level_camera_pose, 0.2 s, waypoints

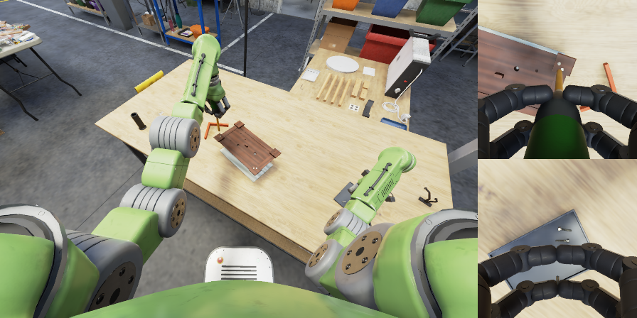R 535 719 265, 4 99 -14, -97 0 -23, 0, tips 18 -6 129, 18 6 129, -18 7 130, -18 -7 130. L -97 505 566, 2 100 0, -86 2 51, 7, tips 19 12 129, 18 -12 130, -18 -8 129, -18 11 129. Base. Camera 799, 0 84 54, 100 0 0
R634680316504599486403500477000t500500500i500500500m500500500r500500500 L476626392502600500414502551007t500500500i500500500m500500500r500500500 B500500500

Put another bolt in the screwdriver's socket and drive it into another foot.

R634679316503599486403500477000t500502499i500496498m500495497r500505497 L476625392502600500414502551000t499489492i501524480m500518487r501476479
